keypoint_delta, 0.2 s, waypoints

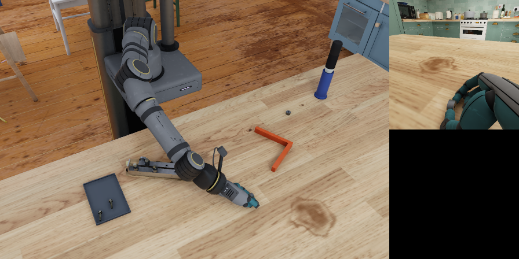R 173 846 595, 58 71 39, 56 0 -83, 5, tips 15 27 90, 15 52 91, 5 38 54. Base. Camera 846, 1 70 72, 100 -1 0

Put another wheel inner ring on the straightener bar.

R497479505494509491487510500t500504499i500496499m500500501
